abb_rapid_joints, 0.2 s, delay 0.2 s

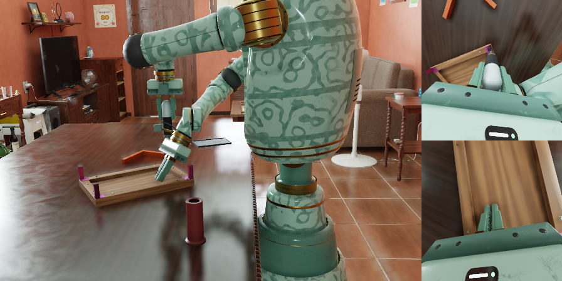R joints 57 8 -101 86 39 -54 -117, 409 110 26, 35 46 -81, 79 -61 0, 4. L joints 84 8 -91 87 110 -104 39, 443 -24 196, 1 -2 -100, -95 -30 0, 32. Torso joints 369. Base. Camera -227 1250 483, 36 -90 -26, -93 -37 -3
T_ROB_R: MoveAbsJ [57.2,8.1,-100.6,86.1,38.5,-54.2,-117.3], vmax, fine, tool0;
T_ROB_R: g_MoveTo 4.1;
T_ROB_L: MoveAbsJ [83.8,8.2,-90.7,87.4,110.5,-103.7,39.4], vmax, fine, tool0;
T_ROB_L: g_MoveTo 32.1;
Set_torso [368.9];
Set_base [0.0,0.0,0.0];

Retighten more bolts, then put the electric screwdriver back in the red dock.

T_ROB_R: MoveAbsJ [57.2,7.9,-100.7,85.6,38.8,-53.9,-117.5], vmax, fine, tool0;
T_ROB_R: g_MoveTo 7.1;
T_ROB_L: MoveAbsJ [83.1,8.3,-90.7,87.2,109.9,-103.1,38.8], vmax, fine, tool0;
T_ROB_L: g_MoveTo 22.6;
Set_base [0.0,-0.1,0.0];
